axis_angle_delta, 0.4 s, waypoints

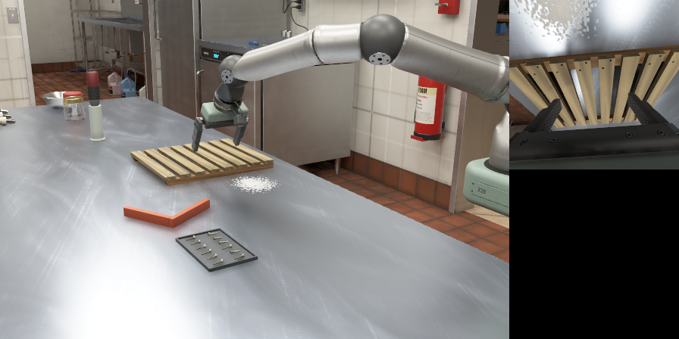R 553 -528 79, 1 -47 -88, 100 1 1, 110. Base. Camera 1175 767 455, -47 -83 -30, -87 49 0

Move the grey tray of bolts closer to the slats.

position: 6.5 13.1 -0.6; rotation: 1.00 0.07 0.00 8.6
